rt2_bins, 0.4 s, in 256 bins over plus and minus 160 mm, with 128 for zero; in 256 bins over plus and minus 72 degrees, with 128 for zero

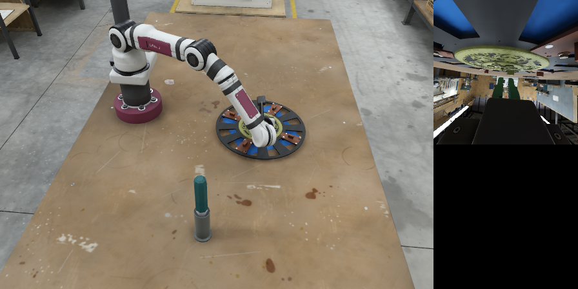R 437 -41 805, -4 91 -41, -100 -4 1, 10. Camera 385 -996 1563, -7 72 -69, 100 10 0

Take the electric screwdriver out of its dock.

0 128 128 131 128 128 128 171
